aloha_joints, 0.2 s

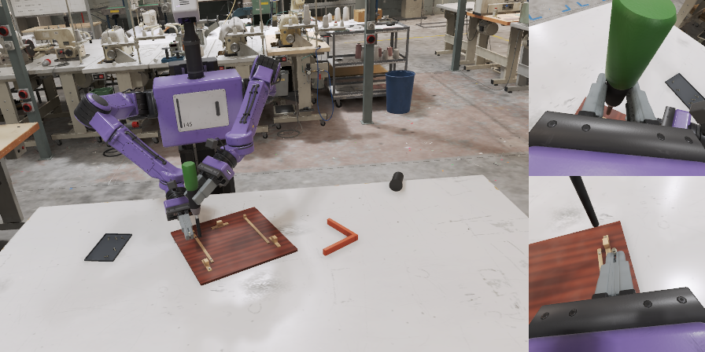R joints 110 25 41 103 4 52 106, 642 -106 836, 84 15 -52, 17 -99 0, 2. L joints 123 -2 27 66 63 -29 93, 696 -74 986, 46 -74 -50, -85 -52 -1, 31. Torso joints 676. Base. Camera 1825 -63 1562, -89 15 -43, 20 98 -7
[2.139, -0.039, 0.478, 1.153, 1.095, -0.505, 1.619, 0.33, 1.921, 0.442, 0.709, 1.794, 0.071, 0.900, 1.855, 0.02, 0.676, 0.000, 0.000, 0.000]

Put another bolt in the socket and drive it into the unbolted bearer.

[2.227, 0.013, 0.526, 1.268, 1.063, -0.664, 1.624, 0.00, 1.929, 0.576, 0.693, 1.951, -0.199, 0.898, 1.906, 0.00, 0.677, 0.000, 0.000, 0.000]
